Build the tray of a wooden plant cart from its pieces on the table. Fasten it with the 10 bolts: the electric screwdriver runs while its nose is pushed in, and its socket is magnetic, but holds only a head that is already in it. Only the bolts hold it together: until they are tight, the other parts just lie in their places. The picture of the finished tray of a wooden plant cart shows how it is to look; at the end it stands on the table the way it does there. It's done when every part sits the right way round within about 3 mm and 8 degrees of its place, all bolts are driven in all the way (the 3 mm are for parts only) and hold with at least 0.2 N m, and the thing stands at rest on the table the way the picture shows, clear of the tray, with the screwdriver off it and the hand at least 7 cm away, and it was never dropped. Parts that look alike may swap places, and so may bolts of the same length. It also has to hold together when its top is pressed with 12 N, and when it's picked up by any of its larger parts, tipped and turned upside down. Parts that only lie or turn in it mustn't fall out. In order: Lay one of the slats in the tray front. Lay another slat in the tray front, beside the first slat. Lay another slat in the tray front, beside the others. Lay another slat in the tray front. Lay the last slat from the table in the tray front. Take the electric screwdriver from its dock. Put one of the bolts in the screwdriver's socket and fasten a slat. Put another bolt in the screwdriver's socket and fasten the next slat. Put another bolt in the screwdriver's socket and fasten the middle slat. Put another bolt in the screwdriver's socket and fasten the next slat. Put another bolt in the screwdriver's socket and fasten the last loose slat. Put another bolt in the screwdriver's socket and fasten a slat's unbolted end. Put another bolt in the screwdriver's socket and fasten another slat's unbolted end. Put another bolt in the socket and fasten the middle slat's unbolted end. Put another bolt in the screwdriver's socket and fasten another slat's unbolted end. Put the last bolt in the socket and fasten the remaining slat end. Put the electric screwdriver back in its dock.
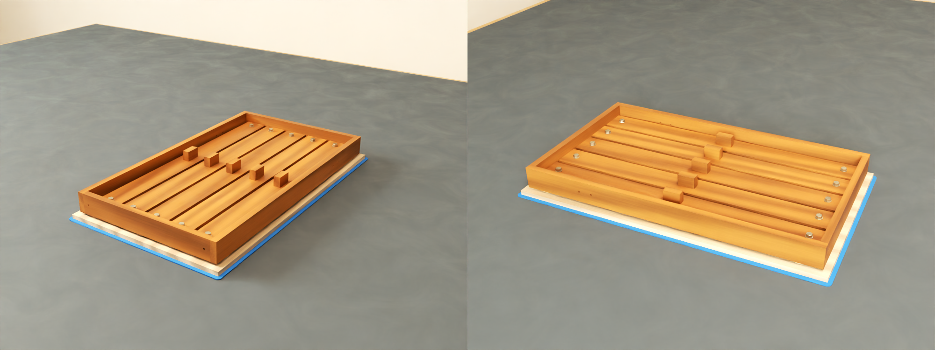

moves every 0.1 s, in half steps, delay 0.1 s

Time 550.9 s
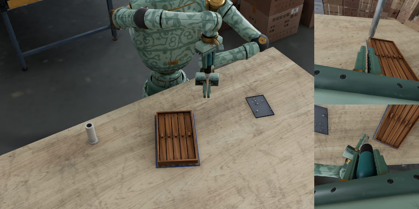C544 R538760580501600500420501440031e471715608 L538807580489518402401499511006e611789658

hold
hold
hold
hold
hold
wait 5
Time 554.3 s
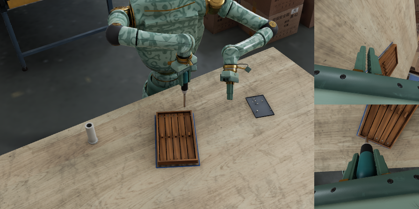C544 R511787582501600500420501440031e440725595 L568818584494572431457436437006e624777672

R481514503 L569526503547432541500
R490504502 L566526504545428536500e497478472
L566530505546424529500
L561534506545424522500
L556536508543426517500
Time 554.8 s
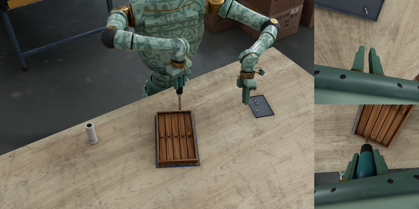C544 R507792582501600500420500440031e435728594 L587825584497594466532469411011e624772666

L548534506537434510500
L538530504531444505500
L525520503521460503500
L516512503513476499500
L508506501507488499500
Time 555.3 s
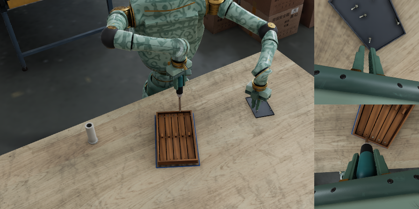C544 R507792582501600500420500440031e435728594 L599834585498600497579500439011e619772656

hold
hold
hold
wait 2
L499498502
hold
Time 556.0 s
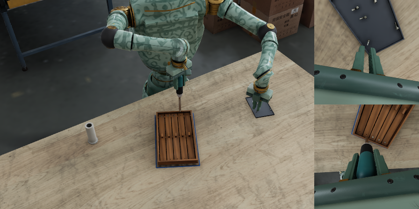C544 R507792582501600500420501440031e435728594 L600835585498600501582502443011e618772655

hold
hold
hold
hold
hold
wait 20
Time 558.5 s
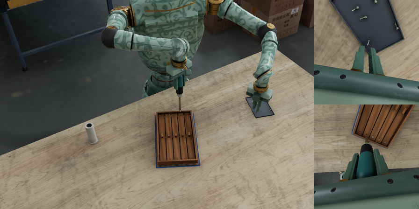C544 R507792582501600500420501440031e435728594 L600835585498600501582502443011e618772655

hold
hold
hold
hold
hold
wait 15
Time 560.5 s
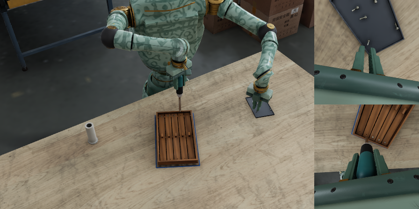C544 R507792582501600500420501440031e435728594 L600835585498600501582502443011e618772655

hold
hold
hold
hold
hold
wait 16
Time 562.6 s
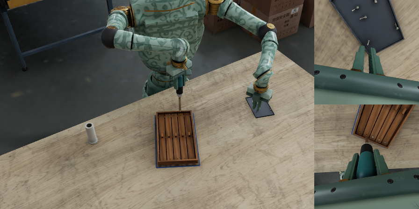C544 R507792582501600500420501440031e435728594 L600835585498600501582502443011e618772655

hold
hold
hold
hold
hold
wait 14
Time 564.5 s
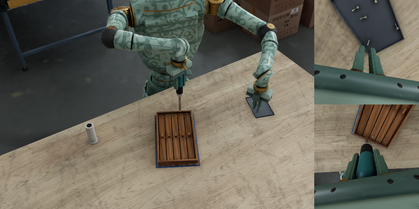C544 R507792582501600500420501440031e435728594 L600835585498600501582502443011e618772655

hold
hold
hold
hold
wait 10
R499502502 L501500503
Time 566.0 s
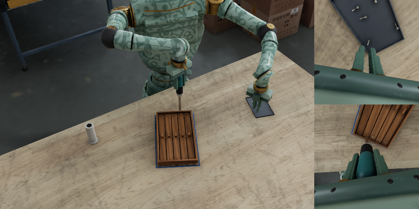C544 R507792582501600500420501440031e435728594 L600835585498600501582502443011e618772655

R501512498 L504506506
R502520496 L507514510
R503520499 L511520514
R502516501 L512522517
R502510501 L508520510
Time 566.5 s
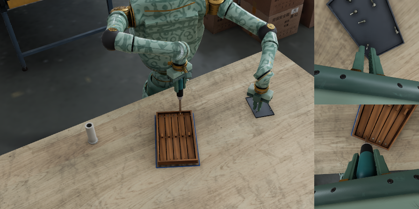C544 R507796582501600500420501440031e436730593 L601838587498600501582502443011e619773657

R499504502 L503514503
R499500502 L499510502
L499506502
hold
hold
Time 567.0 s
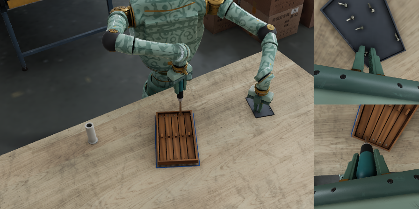C544 R507798582501600500420501440031e436731593 L603842588498600501582502443011e619775658

L499498502500500500497
hold
L499498502500500500497
hold
hold
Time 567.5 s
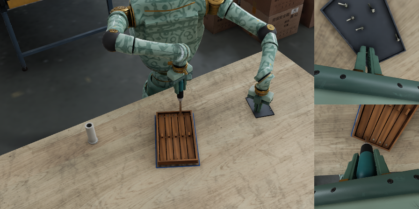C544 R507798582501600500420501440031e436731593 L603842588498600501582502443006e619775658

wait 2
L500492500
L502488501
L507488503
L514492504
L514502504
L509510504
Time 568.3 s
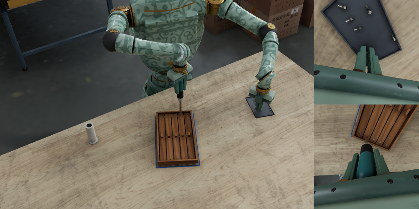C544 R507798582501600500420501440031e436731593 L604840588498600501582502443006e620774658

L504510502
L502506501
hold
L499500502500500500505
hold
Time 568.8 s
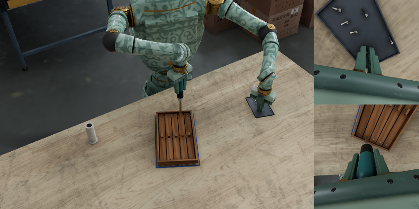C544 R507798582501600500420501440031e436731593 L606842588498600501582502443006e619774659

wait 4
L499498502
L500492500
L499482497
L494472493
L490470489500500500503
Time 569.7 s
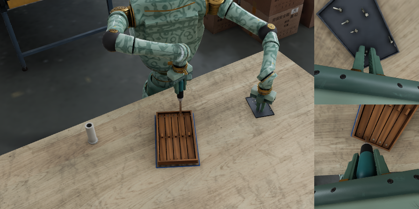C544 R507798582501600500420501440031e436731593 L606840588498600501582502443011e620774659

L488476488
L492482490500500500495
hold
hold
L499498502
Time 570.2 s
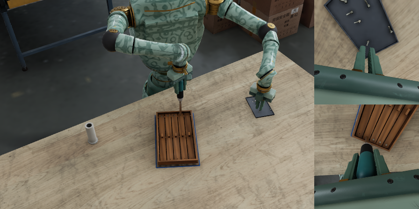C544 R507798582501600500420501440031e436731593 L603835585498600501582502443008e619772656

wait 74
R499498502
R499502502 L500506500
R499508502 L500514500
R499510502 L499520502500502500500
R499508502 L499522502
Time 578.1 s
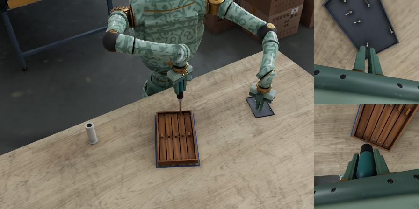C544 R507799582501600500420500440031e436732593 L603837585498600501582502443008e618772656

R499508502 L500520500498502499500
R500508500 L500516500
L500512500
L500506500
hold
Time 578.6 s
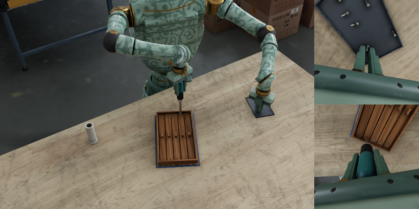C544 R507800582500600500420500440031e437732593 L604842585499600500581501442008e617775656

R499506502 L500500500500500500497
hold
R497506501 L500500500500500500497
hold
hold
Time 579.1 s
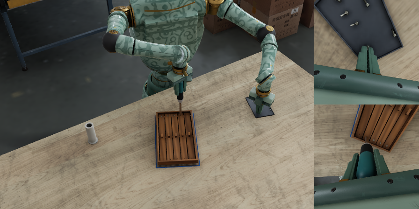C544 R507800582501600500420500440031e436732593 L604842585499600500581501442002e617775656

L497500501500500500504
R500506500
L500500500
R499506502 L500500500
R499506502
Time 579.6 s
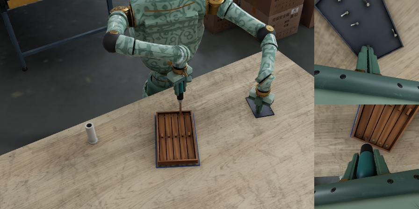C544 R507800582501600500420500440031e436733593 L603842585499600500581501442002e617775656

hold
hold
hold
hold
hold
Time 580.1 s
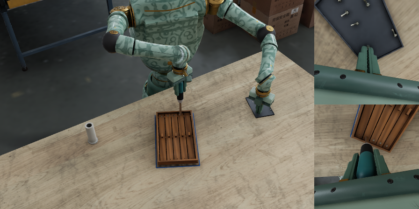C544 R507800582501600500420500440031e436733593 L603842585499600500581501442002e617775656

R499506502
hold
hold
R500506500
hold
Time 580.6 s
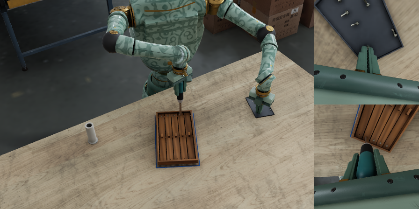C544 R507801582501600499420500440031e436733593 L603842585499600500581501442002e617775656

R499506502
hold
hold
R500506500
hold
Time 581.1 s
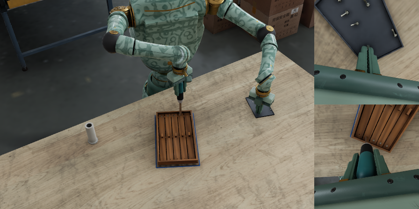C544 R507801582501600499420500440031e437733593 L603842585499600500581501442002e617775656

hold
R499506502
hold
R499508502
hold
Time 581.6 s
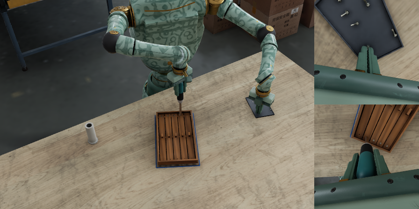C544 R507801582501600500420500440031e437733593 L603842585499600500581501442002e617775656

hold
hold
hold
hold
hold
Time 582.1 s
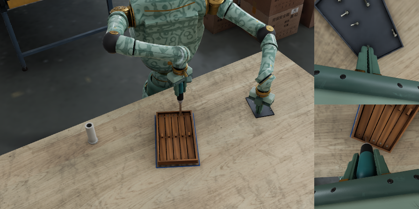C544 R507801582501600499420500440031e437733593 L603842585499600500581501442002e617775656

hold
hold
hold
hold
hold
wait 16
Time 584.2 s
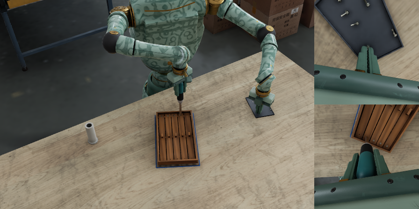C544 R507801582501600499420500440031e437733593 L603842585499600500581501442002e617775656

hold
L500498500
R499502502 L500494500
R499496502 L498484499498504499500
R497490501 L496474500496510500500
R500478500 L489464500491518500500
R504460500 L483454499483532499500
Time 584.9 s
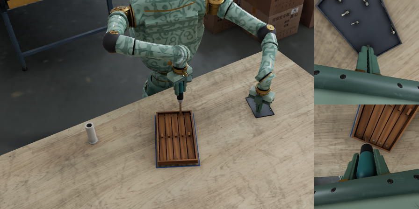C544 R507800582501600500420500440031e436733593 L603839585499600499579500439002e618774657

R513444501 L472448498474548495500
R521436503 L459450495467560492500
R531428499 L445454491462570487500
R542424499 L437460489460574482500
R550426501 L433468492458572477500
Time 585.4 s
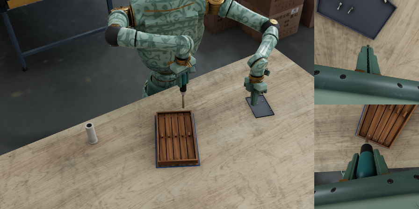C544 R512785581501600500420501440031e441725595 L594826584498596472540475412002e624772666

R559428500 L427472491456572471500
R561434501 L427476491457568465500
R564436500 L424476492455564460500e497514507
R559440500 L424476494454560455500
R548448500 L424478494454554451500
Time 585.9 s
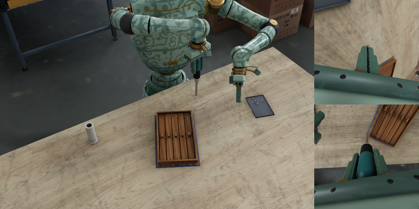C544 R528766581500600501420501440031e459716602 L574819581495578437468439427002e625776671

R536460499 L421480495452550446500
R524472500 L422476498452546441500
R515482500 L424472499452540437500
L427472498453534435500
L431474497455528438500
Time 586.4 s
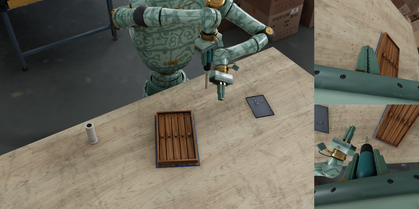C544 R537757581501600500420501440031e471713609 L553812580492546412414453483002e619785667

L440478497461522445500
R499496502 L454482499469514457500
L470486499478510470500
L482490501488506483500
L493496501494502493500
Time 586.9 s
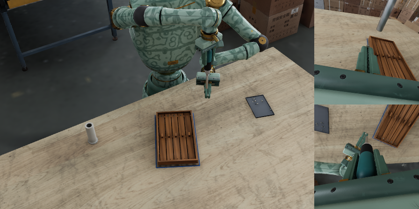C544 R538757581501600500420501440031e471713609 L539807579489519402401496510002e611790660

hold
hold
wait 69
R499498502
R497506501500498500500
R498518499500496500500
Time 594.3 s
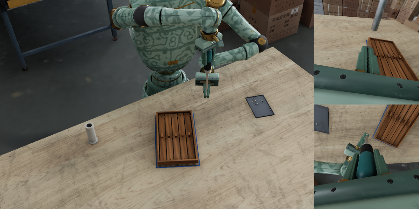C544 R538757581501600500420501440031e471713609 L538807579489517402401499511002e611791659

R499524497500496500500
R500528496500496500500
R501524498500496500500
R500516500
R499508502 L499496502
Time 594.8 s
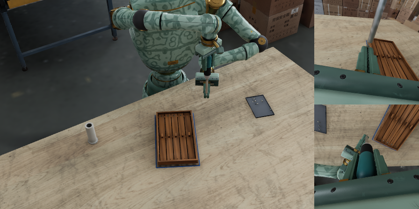C544 R538764579501600500422501437031e470716606 L538807579489517402401499511002e611791659

R499506502500498500500
R499504502500492500500
R499502502500484500500
R499500502500478500500
R499498502500478500500
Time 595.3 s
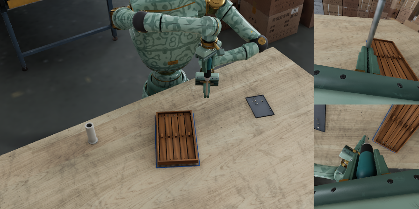C544 R538766579501600500427501432031e470717605 L538807580489517402401499511002e611791659

R499498502500492500500
R499498502500508500500
R499498502500510500500
hold
hold
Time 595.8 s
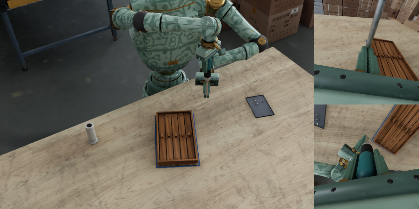C544 R538766579501600500430501429031e470717605 L538807580489518402401499511002e611791659

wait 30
L500500500500500500514
L500500500500500500506
hold
L499498502
R499494502
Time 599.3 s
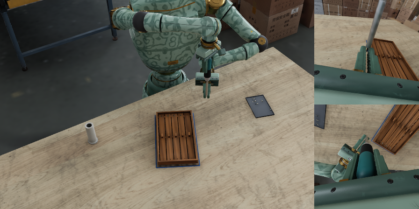C544 R538766580501600500430501429031e470717605 L538807579489518402401499511006e611791659

R499488502
R499482502
R499476502
R499472502
R501476503
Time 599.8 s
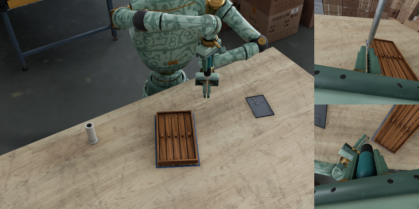C544 R538763580501600500430501429031e470716606 L538807579489518402401499511006e611791659

R501486503
hold
hold
hold
hold
hold
